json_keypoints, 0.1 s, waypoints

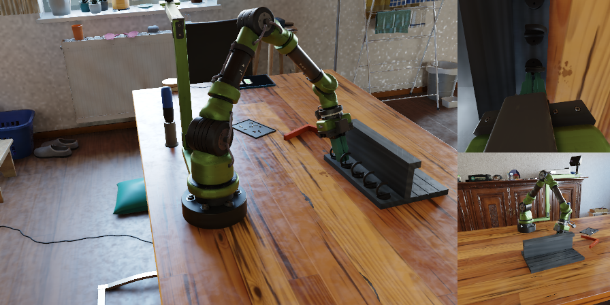R 415 127 796, 16 -32 -93, -96 -27 -7, 6. Camera -171 -1057 1447, 18 88 -44, 97 -22 -4
{"arm": {"points": [395.8, 165.4, 907.6, 427.8, 130.3, 796.7, 402.8, 123.3, 794.7]}}

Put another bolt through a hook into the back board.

{"arm": {"points": [395.6, 164.9, 906.8, 424.9, 129.6, 795.4, 405.7, 124.0, 794.0]}}
